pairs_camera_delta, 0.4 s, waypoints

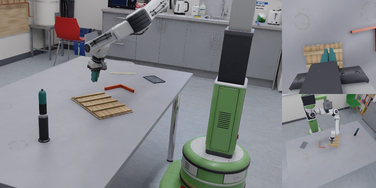R -267 -86 1882, -23 81 54, 76 -20 62, 6. Base. Camera 682, 7 -94 -34

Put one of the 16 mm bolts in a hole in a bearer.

position x=-68 y=+42 z=-71 rotation rx=+10.0 ry=-2.6 rz=+7.9 grip=-3
